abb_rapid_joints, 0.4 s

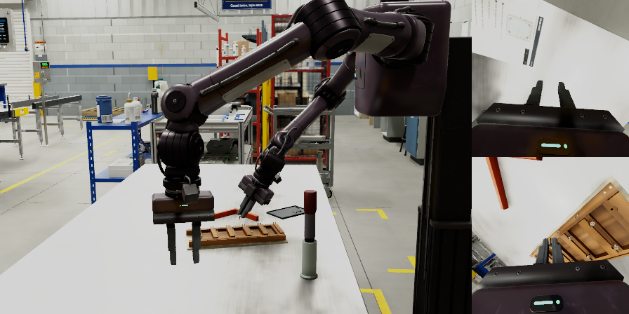R joints 28 55 -73 97 -17 -46 31, 468 -259 832, 49 -8 -87, -74 49 -46, 6. L joints 99 54 -133 66 -58 18 -150, 520 483 976, 0 0 -100, 97 26 0, 31. Torso joints 878. Base. Camera 342 1362 1336, 9 -98 -19, -100 -9 -1
T_ROB_R: MoveAbsJ [27.9,55.3,-72.9,97.2,-16.9,-46.0,30.8], vmax, fine, tool0;
T_ROB_R: g_MoveTo 6.2;
T_ROB_L: MoveAbsJ [98.6,54.0,-132.7,66.0,-58.4,18.4,-149.6], vmax, fine, tool0;
T_ROB_L: g_MoveTo 31.1;
Set_torso [877.7];
Set_base [0.0,0.0,0.0];

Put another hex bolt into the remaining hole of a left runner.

T_ROB_R: MoveAbsJ [25.5,44.8,-61.3,89.2,-25.8,-38.1,51.6], vmax, fine, tool0;
T_ROB_R: g_MoveTo 0.0;
T_ROB_L: MoveAbsJ [98.6,54.1,-132.7,66.0,-58.4,18.4,-149.6], vmax, fine, tool0;
Set_base [0.0,0.1,0.0];
